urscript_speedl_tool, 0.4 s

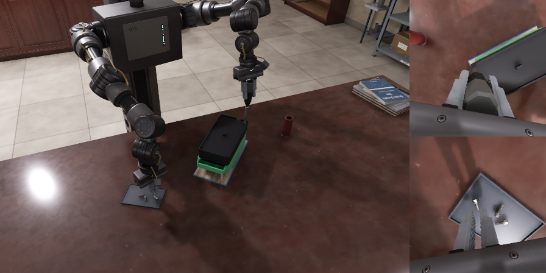R -191 884 744, 1 100 1, -77 1 -64, 10. L 179 663 1058, 10 97 -21, -89 -1 -45, 29. Base. Camera 922, 0 64 77, 100 0 0

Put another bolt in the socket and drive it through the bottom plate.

speedl(in_tool([0.010, 0.003, 0.023, 0.00, 0.00, 0.00]), a=5) # right
rq_move(233) # right
speedl(in_tool([0.000, 0.000, 0.000, 0.00, 0.00, 0.00]), a=5) # left
rq_move(255) # left
set_base([0.000, 0.000, 0.000])
